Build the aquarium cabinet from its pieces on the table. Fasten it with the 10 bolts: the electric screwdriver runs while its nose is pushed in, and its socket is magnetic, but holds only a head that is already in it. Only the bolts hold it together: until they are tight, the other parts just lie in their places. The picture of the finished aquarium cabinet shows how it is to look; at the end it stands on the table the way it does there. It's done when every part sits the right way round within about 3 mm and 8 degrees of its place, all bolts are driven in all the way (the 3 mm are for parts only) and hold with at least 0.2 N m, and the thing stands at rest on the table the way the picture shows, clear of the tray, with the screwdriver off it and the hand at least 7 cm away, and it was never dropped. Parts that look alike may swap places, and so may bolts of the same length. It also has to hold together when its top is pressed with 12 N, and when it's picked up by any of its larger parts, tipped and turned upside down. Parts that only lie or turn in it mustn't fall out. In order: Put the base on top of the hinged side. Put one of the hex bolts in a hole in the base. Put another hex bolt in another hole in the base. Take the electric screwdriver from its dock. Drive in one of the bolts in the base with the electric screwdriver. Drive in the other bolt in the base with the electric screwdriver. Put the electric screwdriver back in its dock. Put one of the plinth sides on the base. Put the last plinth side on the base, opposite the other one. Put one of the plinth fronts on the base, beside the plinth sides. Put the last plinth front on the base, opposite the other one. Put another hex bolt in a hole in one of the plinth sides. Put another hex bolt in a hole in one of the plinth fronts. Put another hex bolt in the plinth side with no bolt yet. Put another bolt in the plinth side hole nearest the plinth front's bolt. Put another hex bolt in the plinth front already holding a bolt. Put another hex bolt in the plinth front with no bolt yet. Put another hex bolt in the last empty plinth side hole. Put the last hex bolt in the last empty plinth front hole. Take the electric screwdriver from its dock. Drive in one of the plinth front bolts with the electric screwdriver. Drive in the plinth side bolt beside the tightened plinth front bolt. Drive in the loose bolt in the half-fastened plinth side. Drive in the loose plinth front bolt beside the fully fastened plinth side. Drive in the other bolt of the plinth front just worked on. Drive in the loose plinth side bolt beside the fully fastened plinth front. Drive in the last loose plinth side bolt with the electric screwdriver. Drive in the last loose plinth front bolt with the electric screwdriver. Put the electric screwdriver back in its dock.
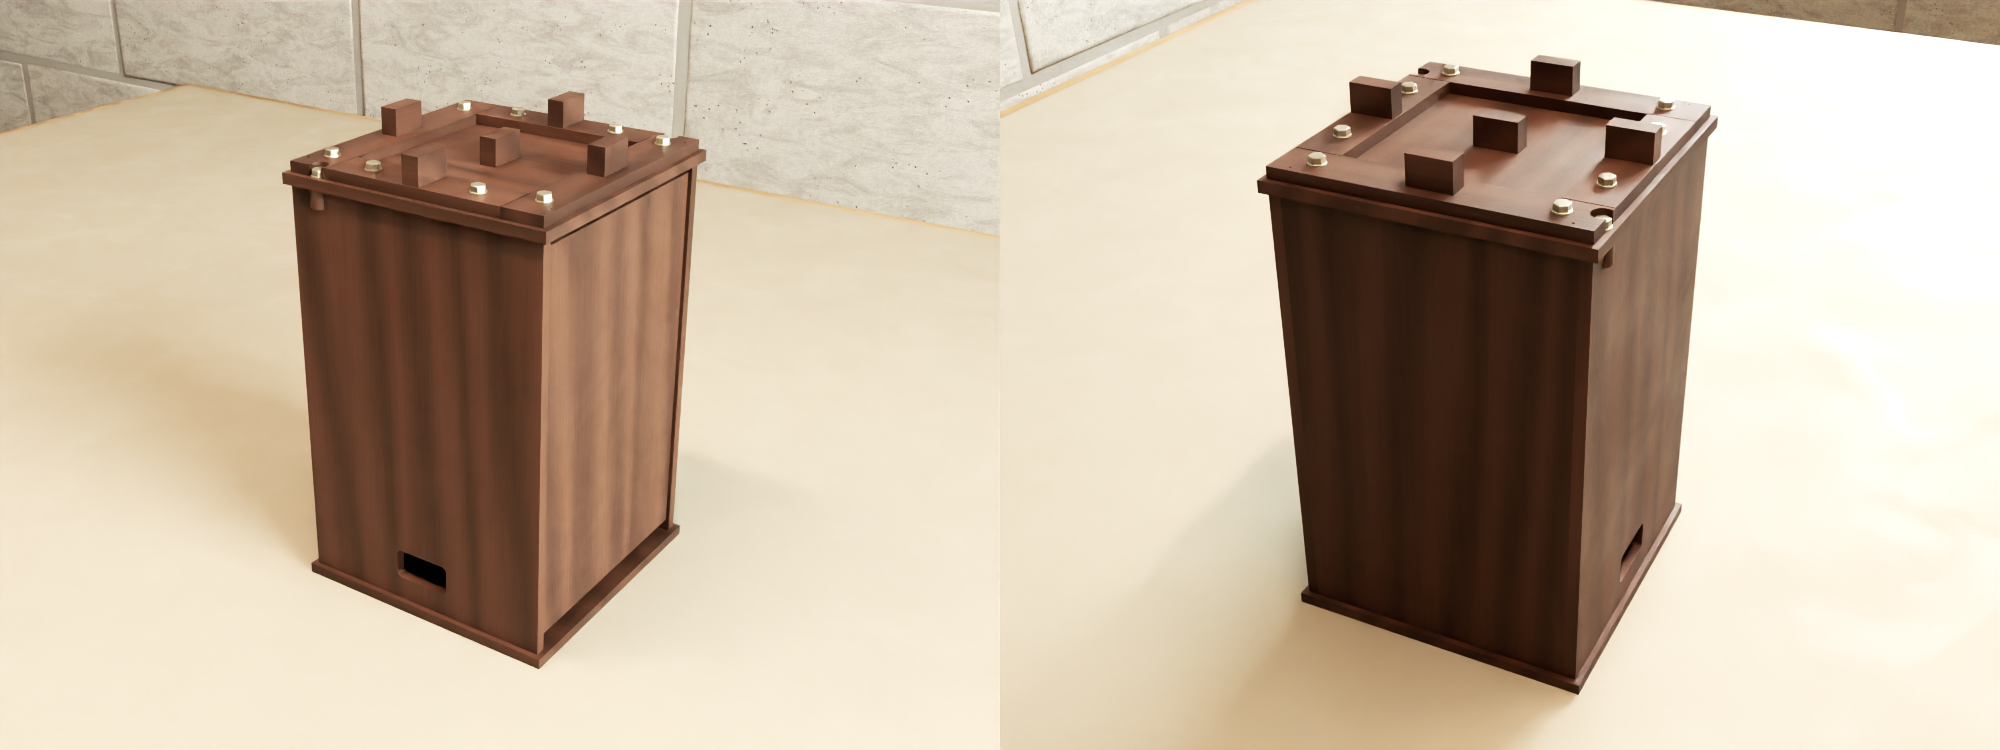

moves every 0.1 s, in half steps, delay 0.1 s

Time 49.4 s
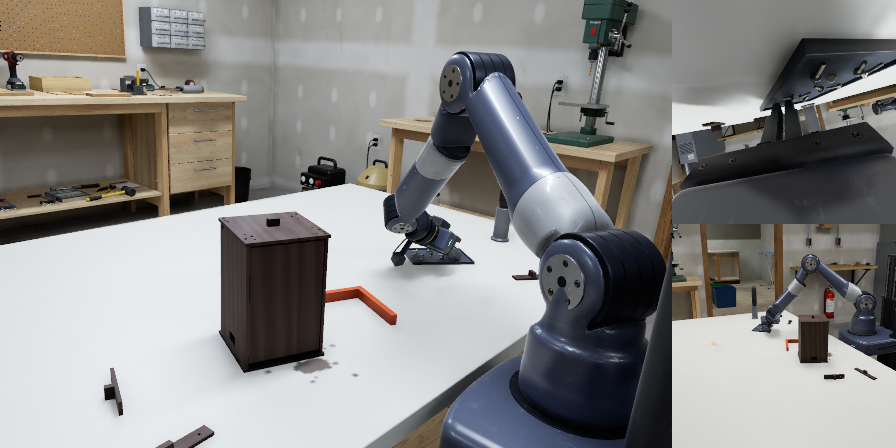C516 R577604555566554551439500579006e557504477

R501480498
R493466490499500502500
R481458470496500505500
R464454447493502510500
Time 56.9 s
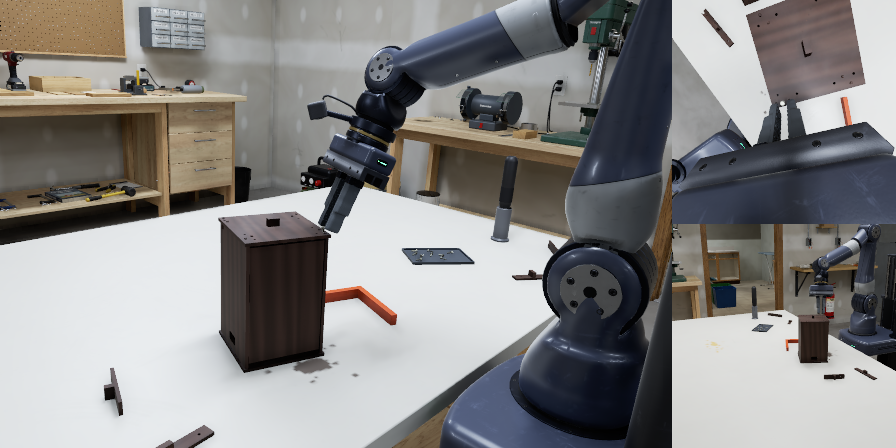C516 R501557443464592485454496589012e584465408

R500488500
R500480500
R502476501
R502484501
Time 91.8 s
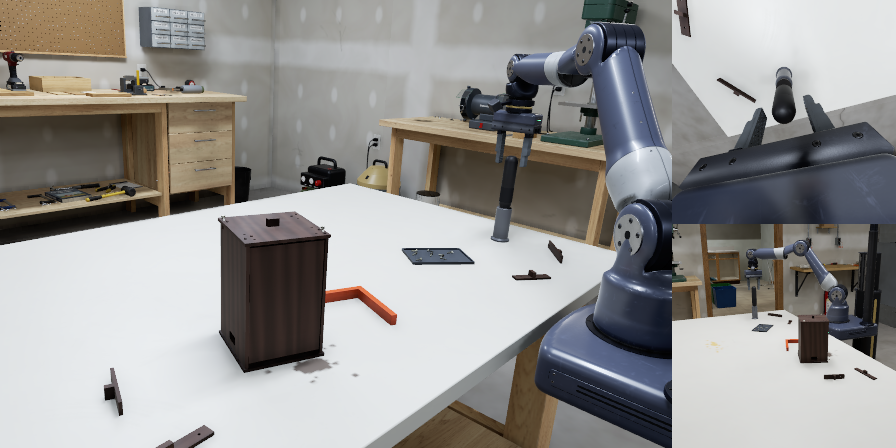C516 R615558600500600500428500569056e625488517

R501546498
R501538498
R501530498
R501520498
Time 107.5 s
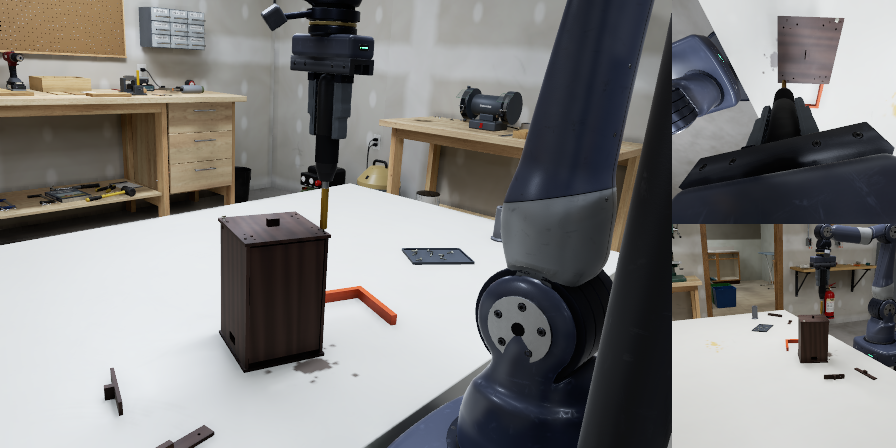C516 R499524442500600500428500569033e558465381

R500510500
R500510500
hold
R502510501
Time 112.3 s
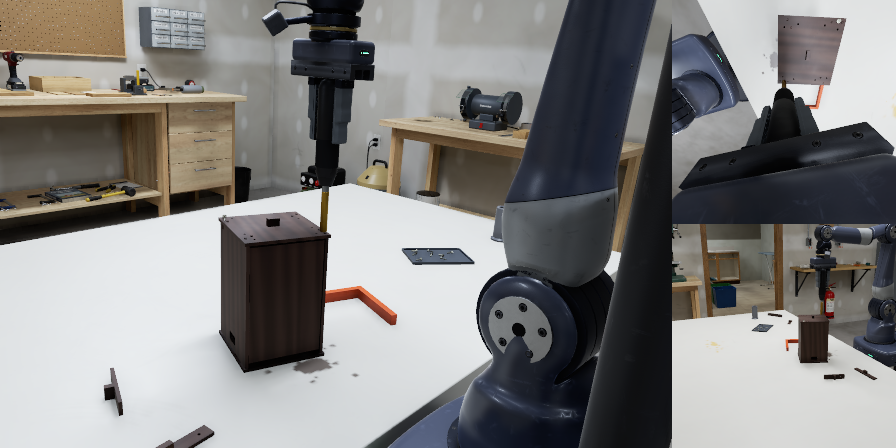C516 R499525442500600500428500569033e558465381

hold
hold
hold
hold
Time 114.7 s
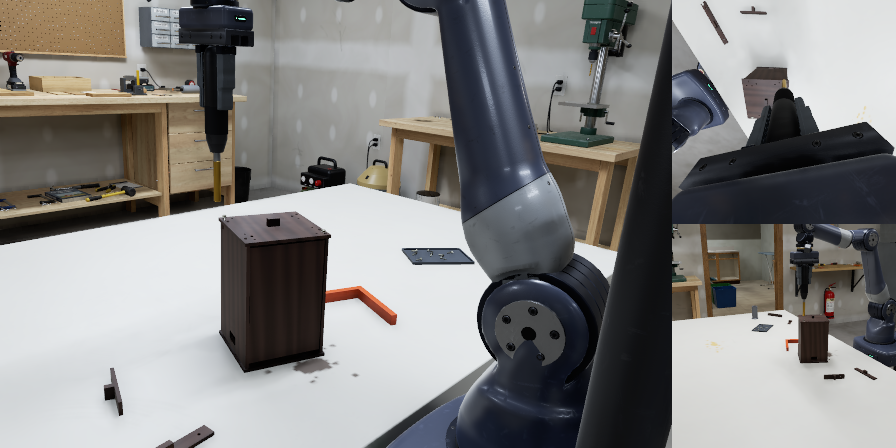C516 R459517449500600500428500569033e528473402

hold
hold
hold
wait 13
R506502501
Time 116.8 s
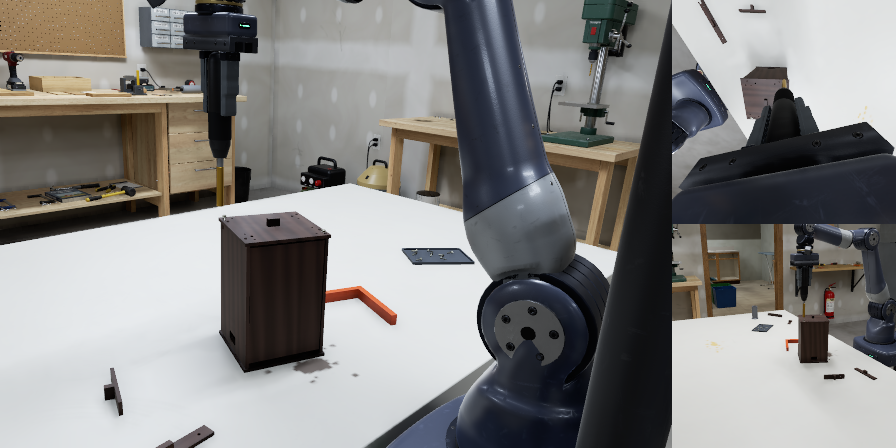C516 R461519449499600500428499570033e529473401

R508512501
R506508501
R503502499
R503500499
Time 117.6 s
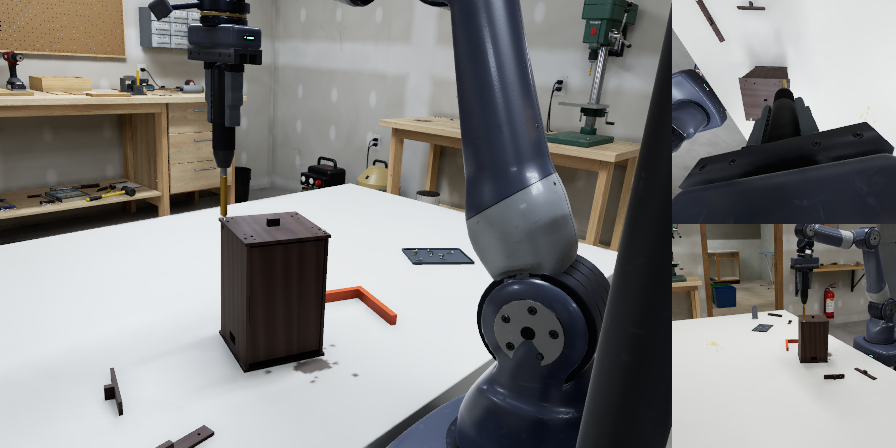C516 R462522450500600500428499570033e531472401

hold
R504500502
R502502501
hold
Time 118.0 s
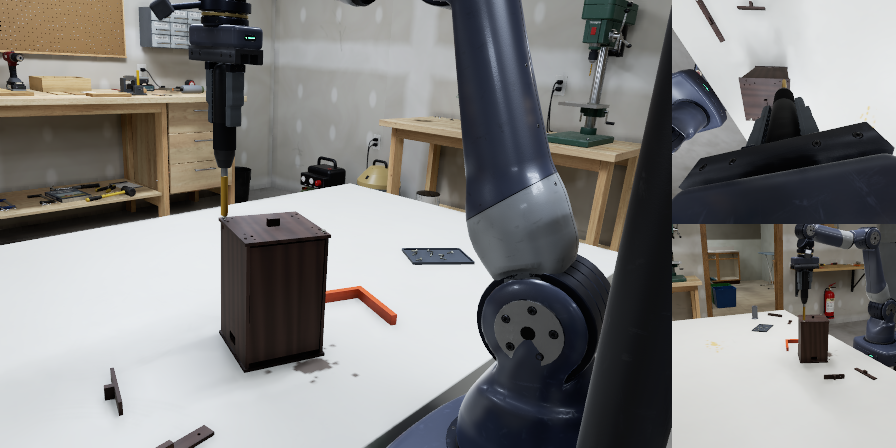C516 R462522450499600500428499570033e531472400

hold
R502504501
R502508501
R502508501
R502508501
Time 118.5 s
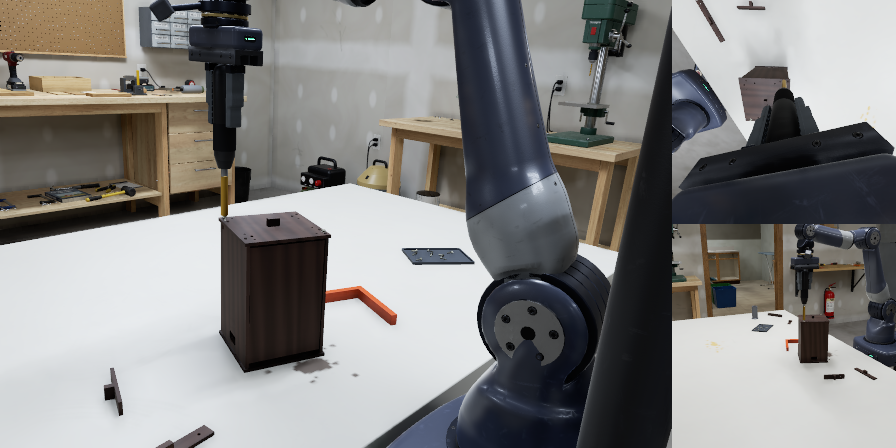C516 R462523450499600500428499570033e531472400

R500510500
R500510500
R500510500
R502510501
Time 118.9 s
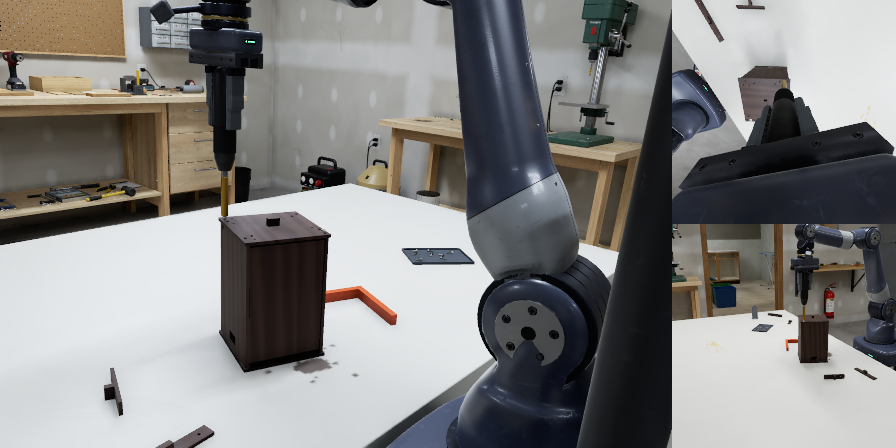C516 R462524450499600501428499570033e531472400

hold
R502508501
hold
R500508500
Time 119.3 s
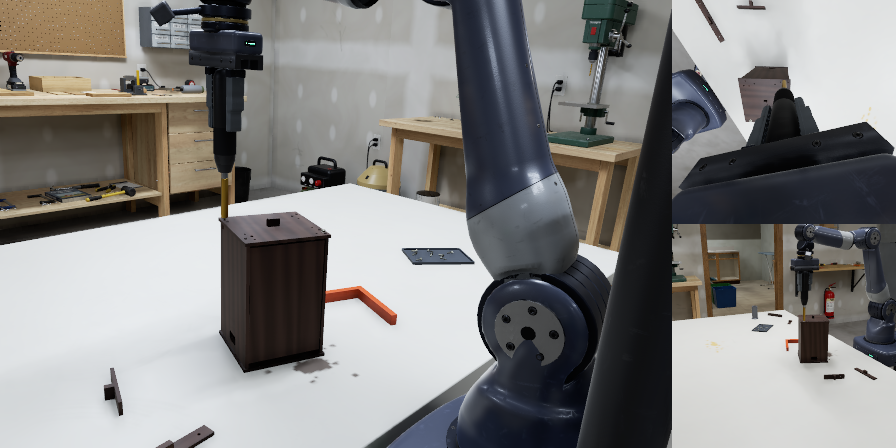C516 R462524450499600500428499570033e531472400

hold
hold
R502510501
hold
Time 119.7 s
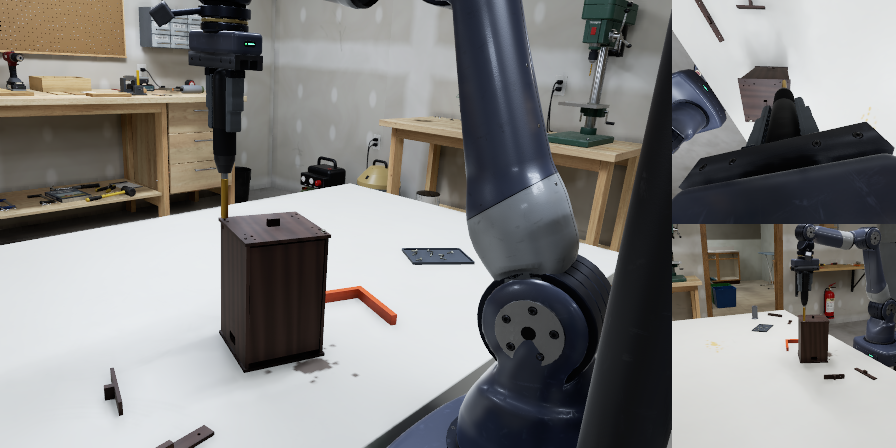C516 R462524449499600500428499570033e531472400

hold
hold
hold
hold
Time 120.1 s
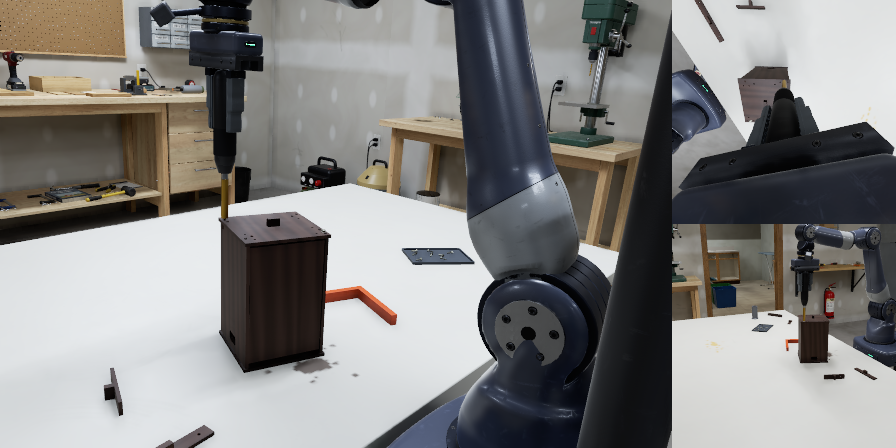C516 R462524449499600500428499570033e531472400

R499510502
R499516502
R502522501
R502526501
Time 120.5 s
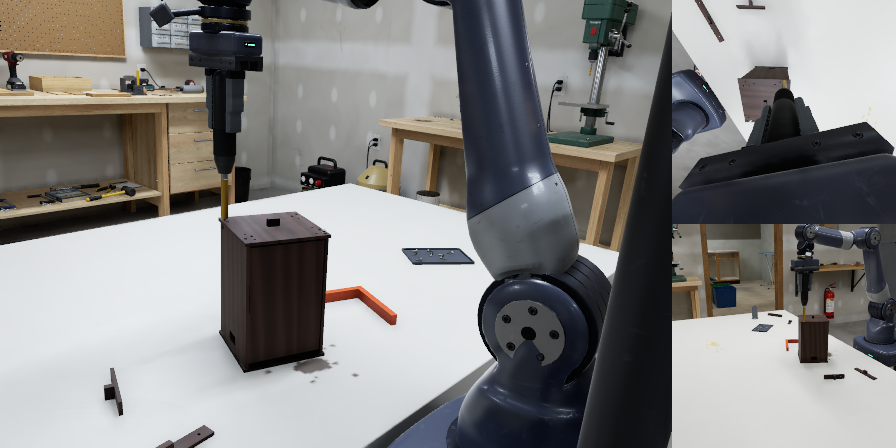C516 R462525449499600500428499570033e531472400

R499528502
hold
R498530504
hold
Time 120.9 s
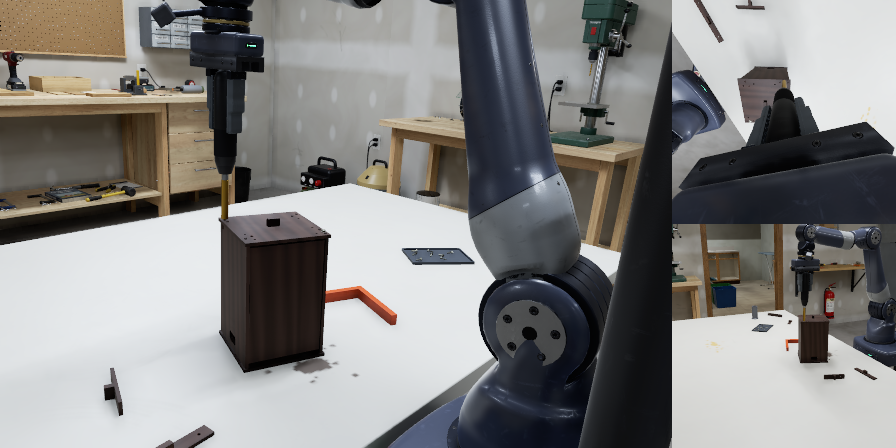C516 R462525449499600501428499570033e531472400

hold
R499530502
hold
hold
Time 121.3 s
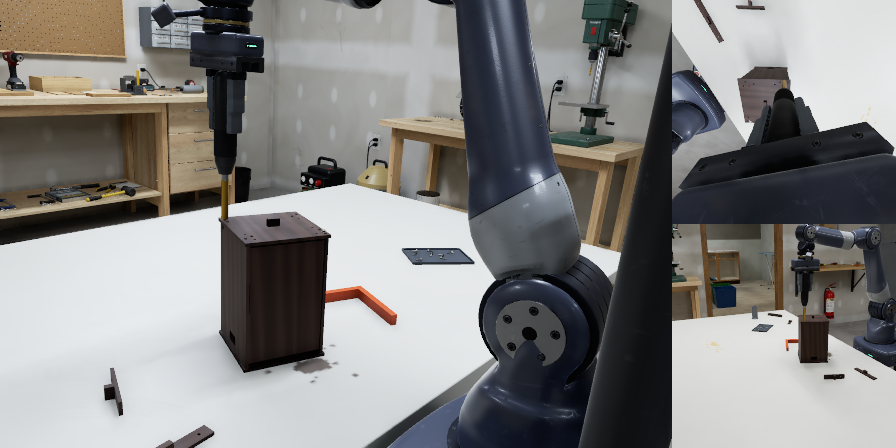C516 R462525449498600501428498570033e531472400

R498530504
hold
hold
R499532502
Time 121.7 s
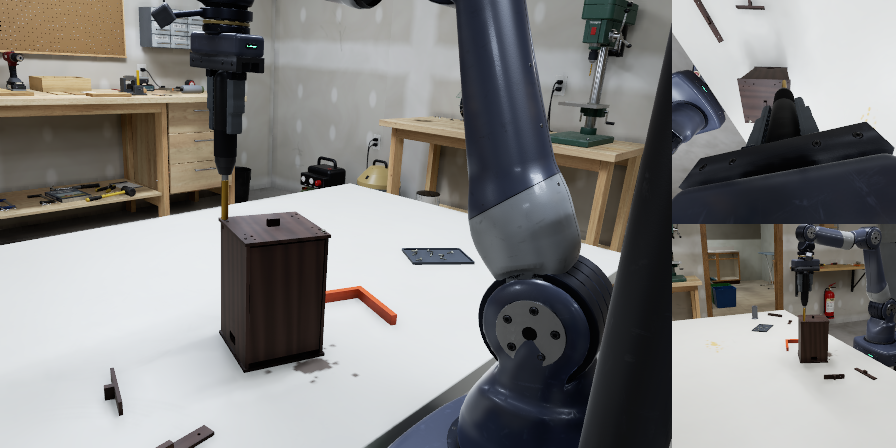C516 R462525449499600501428499570033e531472400

hold
hold
R498530504
hold
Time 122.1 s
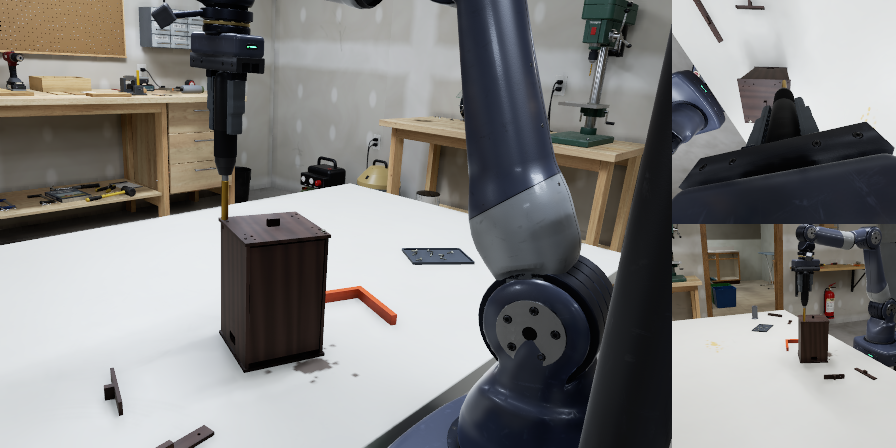C516 R462525449498600501428498570033e532472400

hold
R499530502
hold
hold
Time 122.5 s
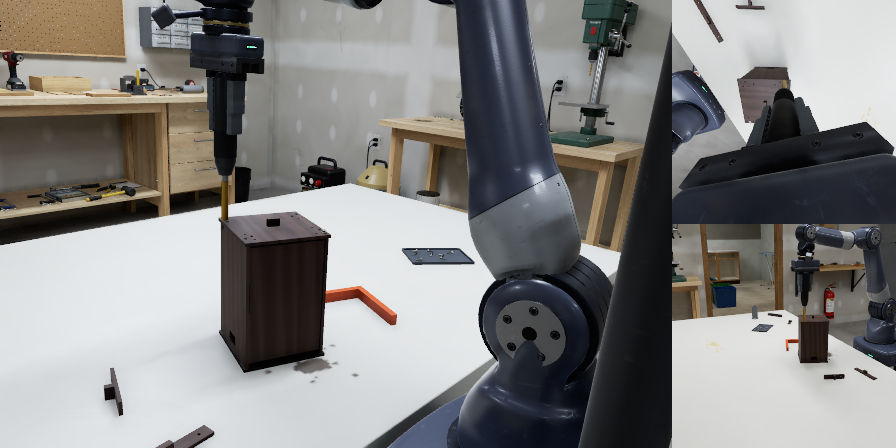C516 R462525449498600501428498570033e531472400

hold
R498530504
hold
hold
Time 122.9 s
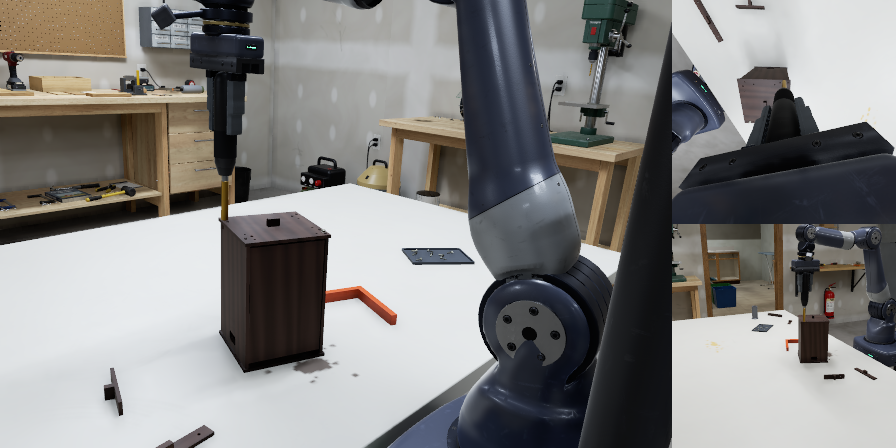C516 R462525449499600501428499569033e531472400

R499530502
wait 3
R499532502
hold
hold
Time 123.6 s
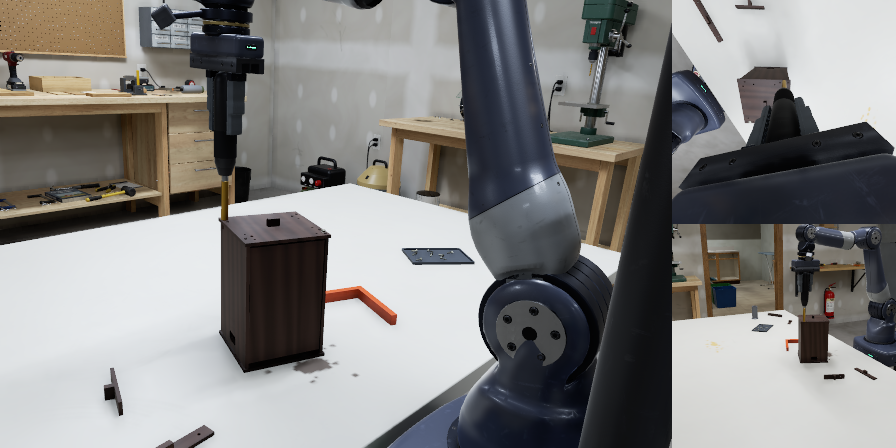C516 R462525449498600501428498570033e531472400

hold
hold
hold
hold
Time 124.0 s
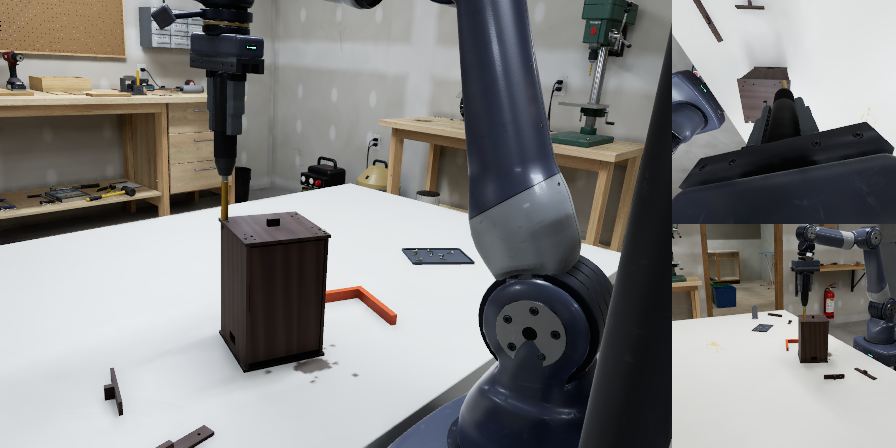C516 R462525449498600501428498570033e532472400

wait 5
R498530504
R498518504499496497500
R499502502499490497500
R501474503
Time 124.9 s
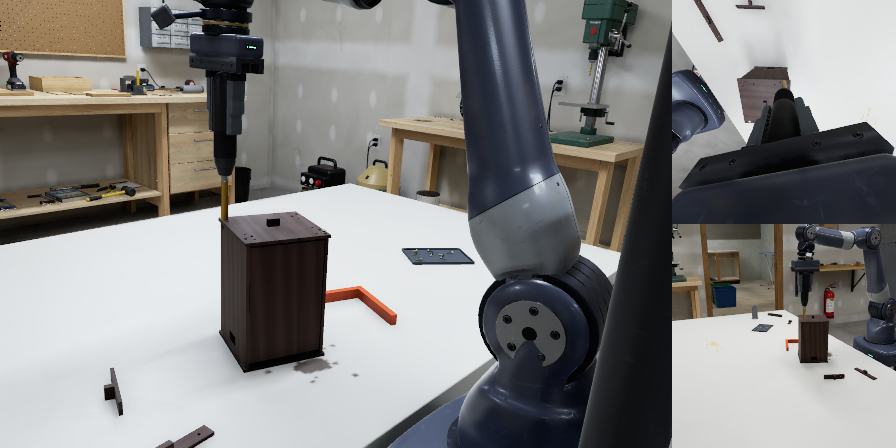C516 R462525449499600500427499569033e531472400

R501446503500496500500
R501434503
R502440501
R503462499
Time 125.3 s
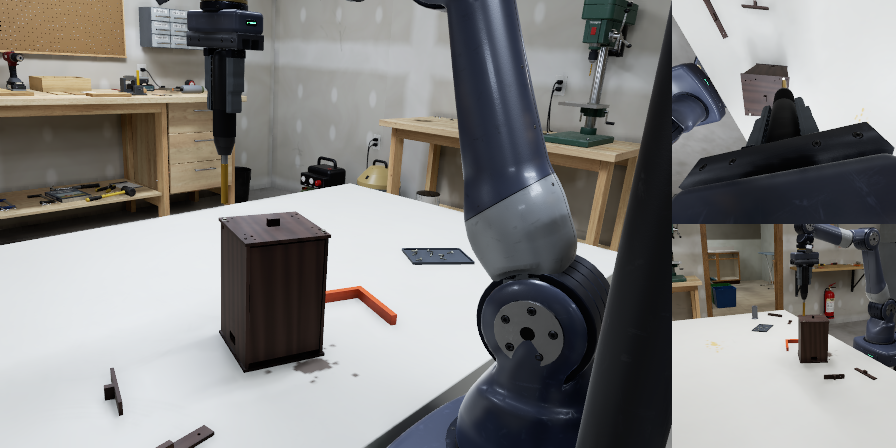C516 R462516450500600500425500566033e530473401

R501484498
hold
hold
hold
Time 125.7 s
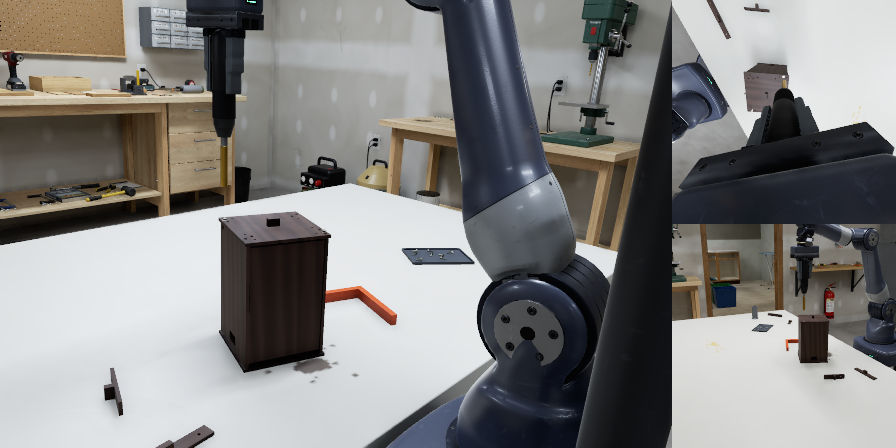C516 R462512450500600500425500566033e529473402

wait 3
B500496500
B500488500
R505498502 B500478500
B500468500
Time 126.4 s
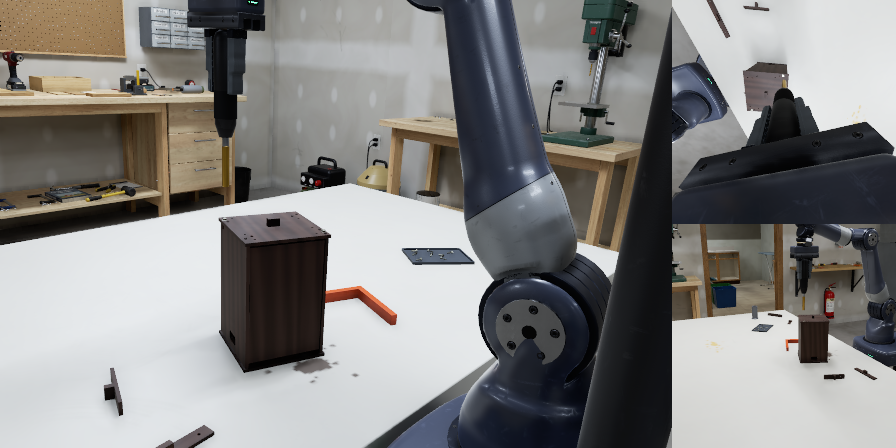C516 R463512451500600500425500566033e530473403

B500459500
B500452500
B500446500
B500440500
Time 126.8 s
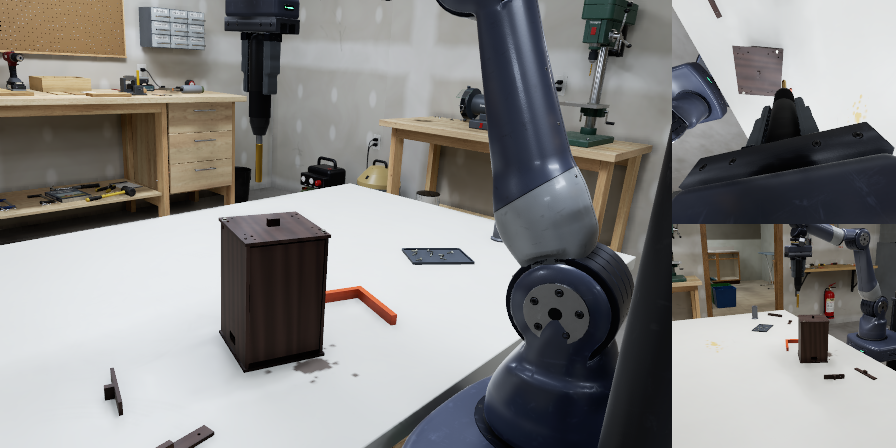C516 R475512464500600500425500566033e542473416

B500435500
B500433500
B500432501
B500430501
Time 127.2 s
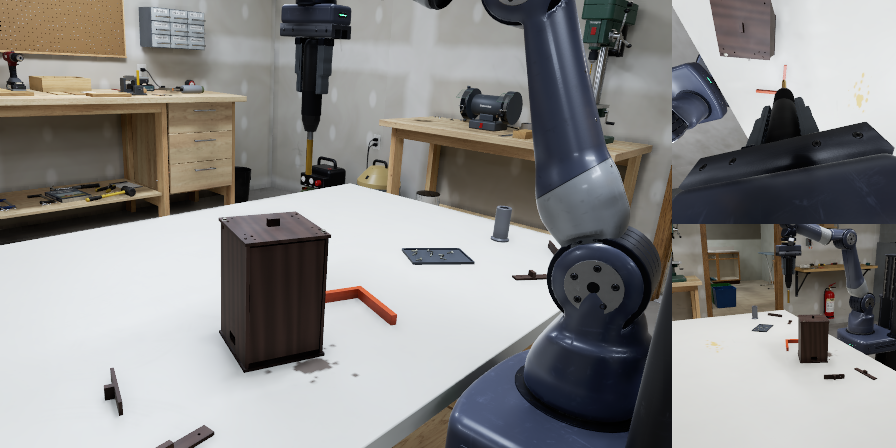C516 R494512483500600500425500566033e561473435

B500432500
B500435500
B500439500
B500443500
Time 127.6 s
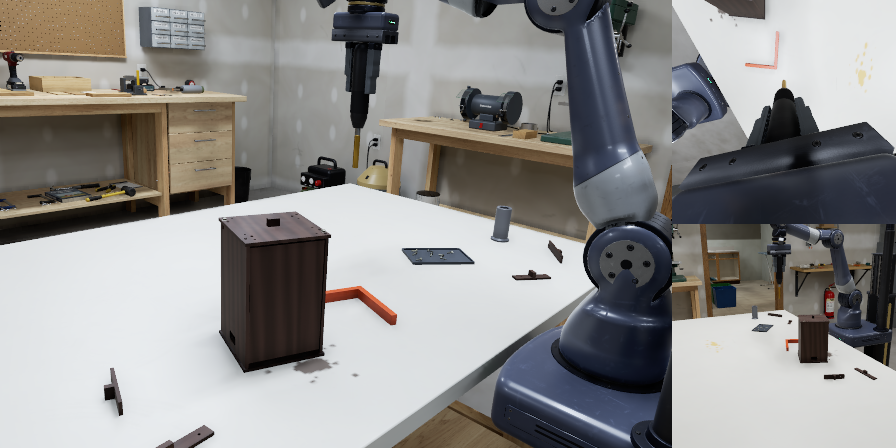C516 R514512505499600500425500566033e581473457

B500450500
B500457500
B500465500
B500476500
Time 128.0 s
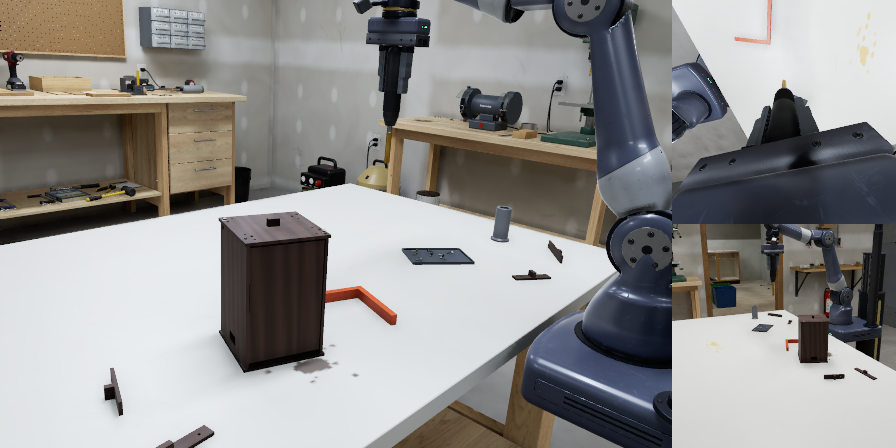C516 R529512521499600500425500566033e596473473

B500485500
B500493500
hold
hold
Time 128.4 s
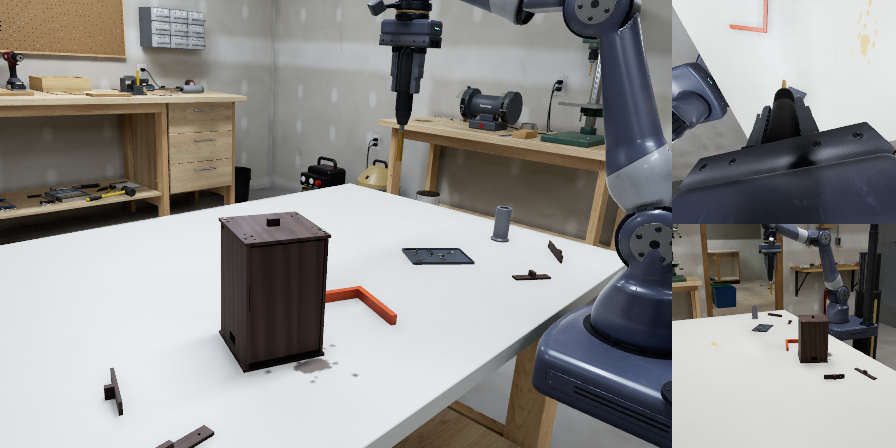C516 R535512527499600500425500566033e601473478

hold
hold
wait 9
R507498503
R518498513
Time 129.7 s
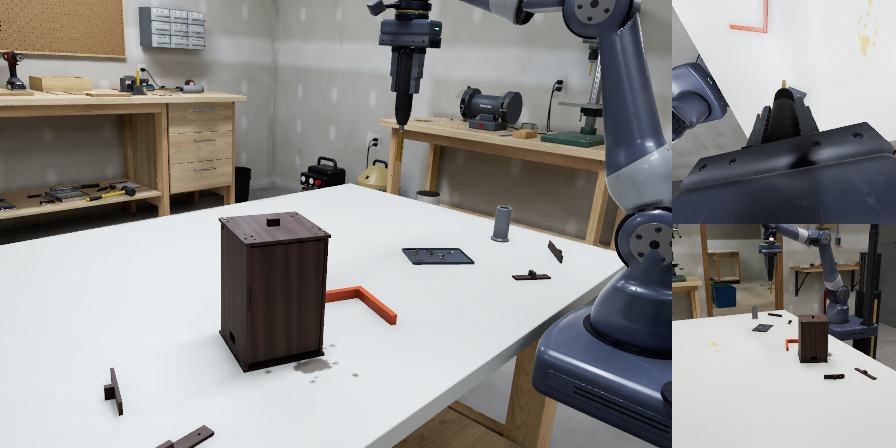C516 R534512526500600500425500566033e601473478

R534502526
R551508542
R565512555
R575518564500502500500
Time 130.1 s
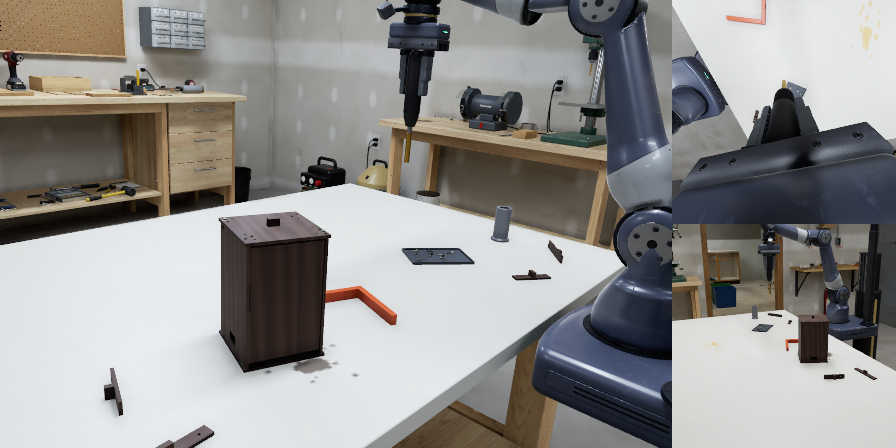C516 R541513532499600500425500566033e605472479

R577522567
R578524572
R576524571501502498500
R575526568
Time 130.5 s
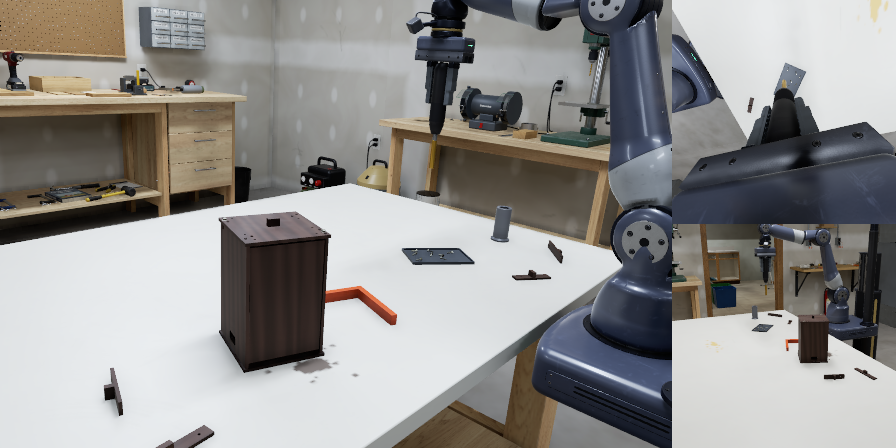C516 R557518546499600499425500566033e610471482

R576526566
R578524565502502501500
R581522564
R579522564501502498500
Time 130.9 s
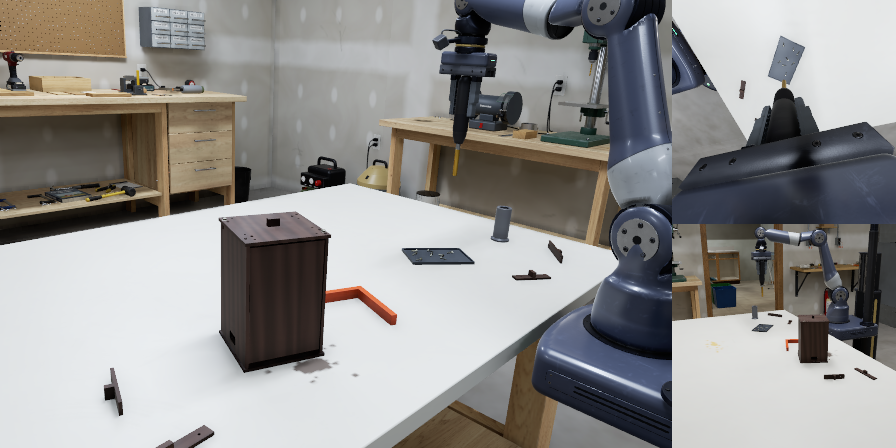C516 R573525561499600500426500567033e614472488

R577526567501502498500
R577526569500502500500
R577524569500502500500
R574524566
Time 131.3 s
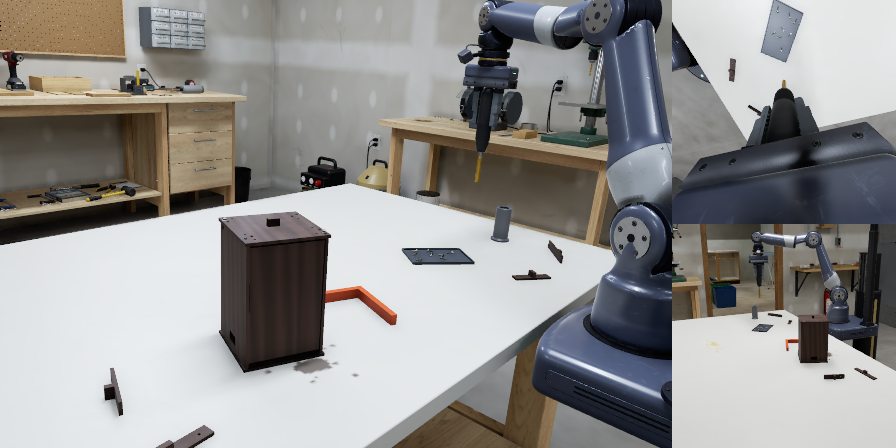C516 R590530576500600500427500568033e618475496

R575526564503502499500
R575528564
R571532562500502500500
R560534553
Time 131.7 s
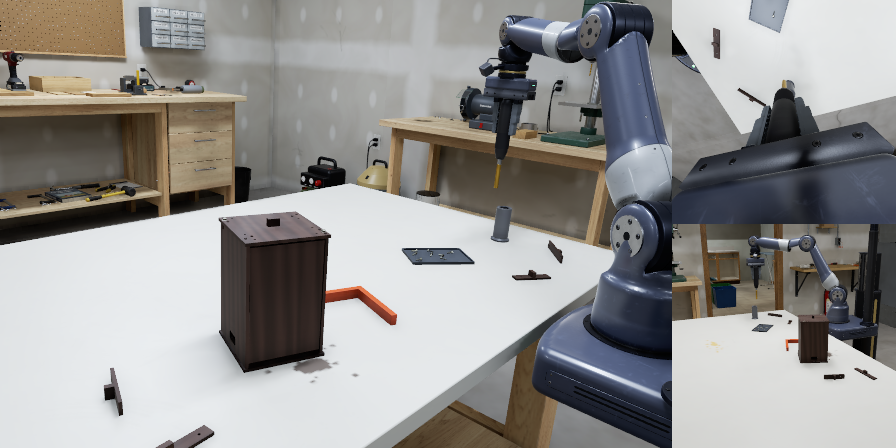C516 R606537590500600500428500569033e622481507

R545534537
R526530520
R512524508
hold
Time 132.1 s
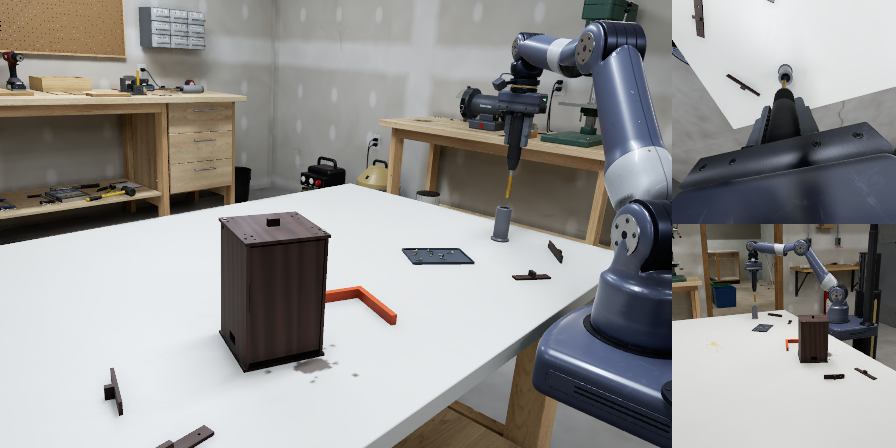C516 R616545599500600499428500570033e625487516

R501500498
hold
R501496498
hold
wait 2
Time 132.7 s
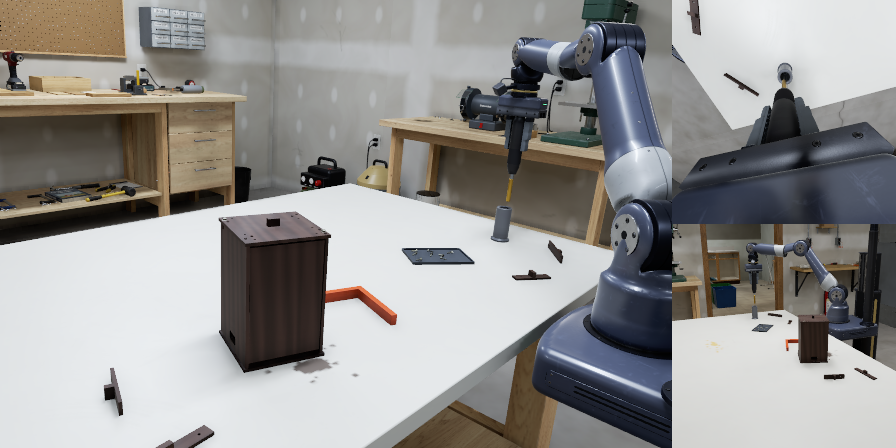C516 R617547600500600500428500570033e625487516

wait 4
R496504498
R494514499
R492528499
R495538498
R497546497
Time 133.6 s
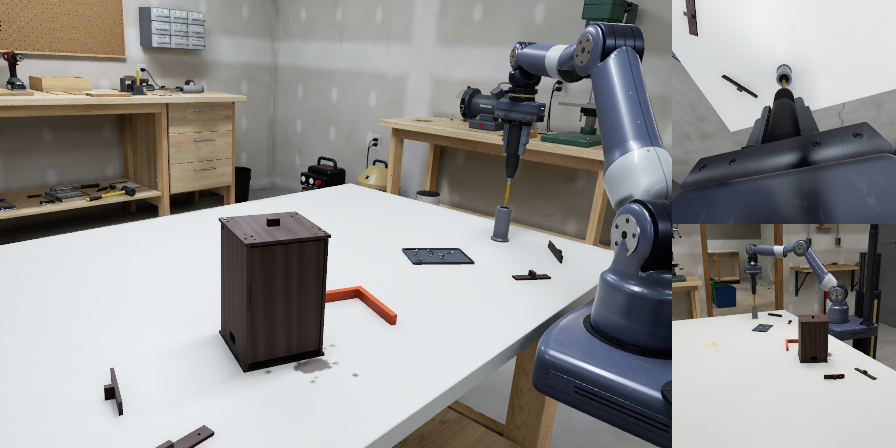C516 R616550600500600500428500570033e625488516

R499552497
R501554498
R501550498
R501538498
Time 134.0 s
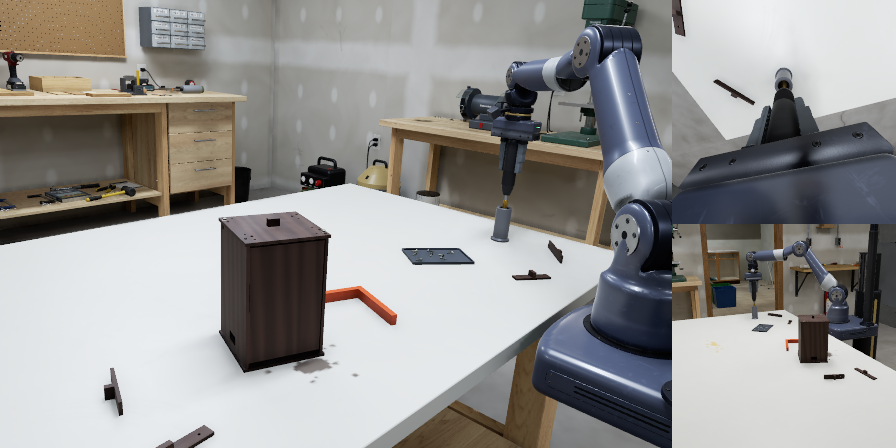C516 R615562600500600500428500570033e624489518

R501532498
R501522498
R501516498
hold
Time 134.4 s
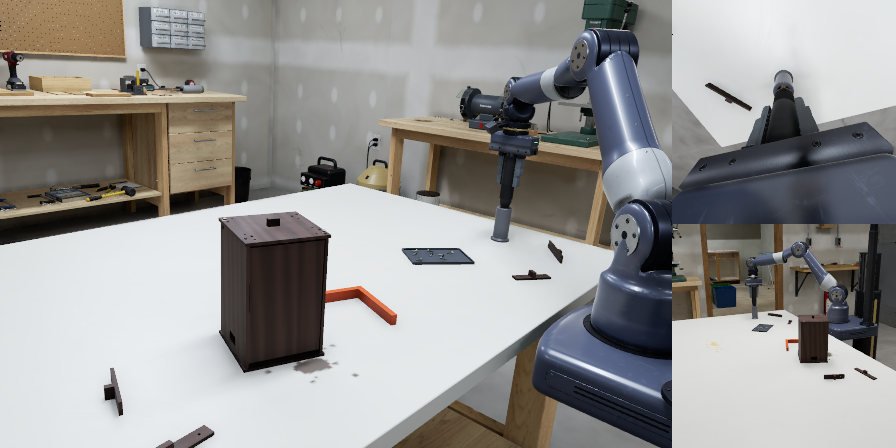C516 R615570600500600500428500570033e624490519

R501500498
hold
hold
hold
R500500500500500500519
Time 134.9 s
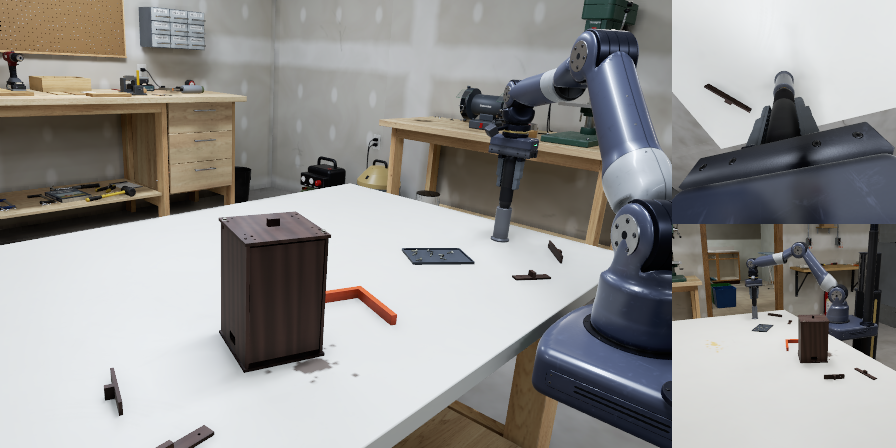C516 R615571600500600499428500570033e624490519

hold
R501500498
hold
hold
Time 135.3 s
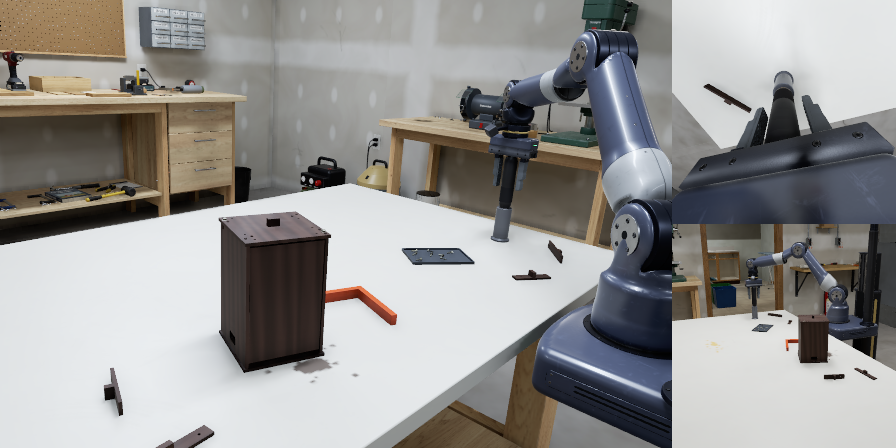C516 R615571600500600499428500570052e624490519

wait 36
R501490498
R501476498
R501456498
R499438497
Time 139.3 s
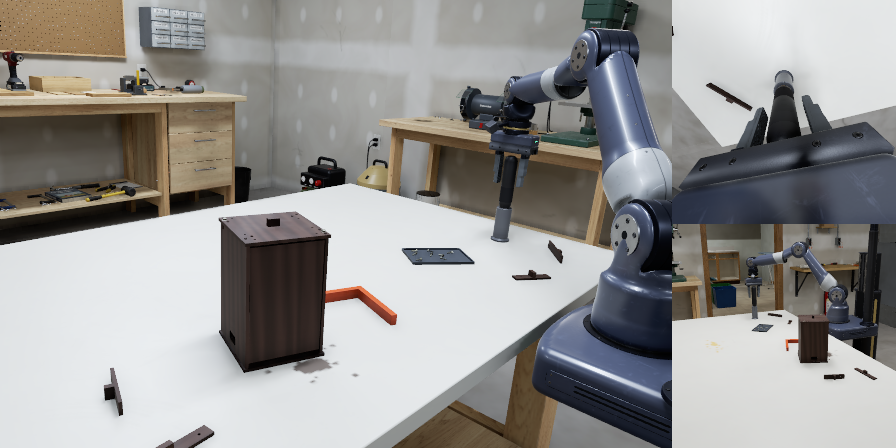C516 R615568600500600499428500570052e624490519

R499422497
R501412498
R500418480500510500500
R499436449500524500500
